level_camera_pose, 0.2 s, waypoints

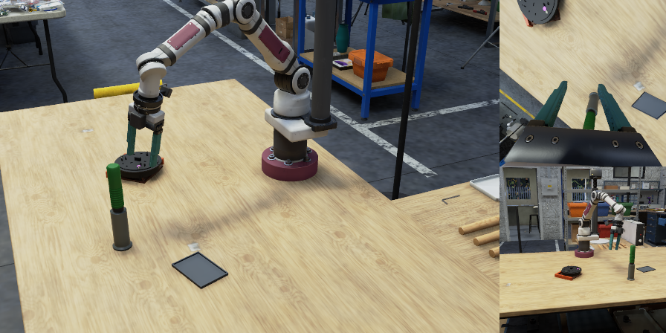R -272 659 1363, -19 98 11, 84 22 -50, 60. Camera 1605, 0 45 89, 100 1 0
R432665591481598511584522450060

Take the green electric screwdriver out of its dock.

R431663583478598497580516442060
